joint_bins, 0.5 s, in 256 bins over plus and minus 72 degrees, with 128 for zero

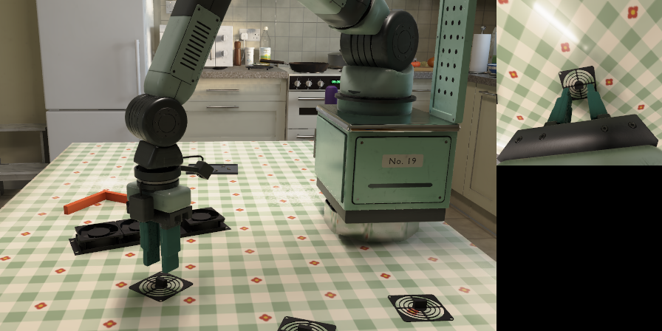R joints -34 58 -2 97 5 26 -19, 423 243 46, 0 1 -100, -74 67 1, 31. Camera 362 1009 400, -10 -96 -25, -100 10 1

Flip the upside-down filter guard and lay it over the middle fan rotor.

128 133 128 126 128 126 128 84
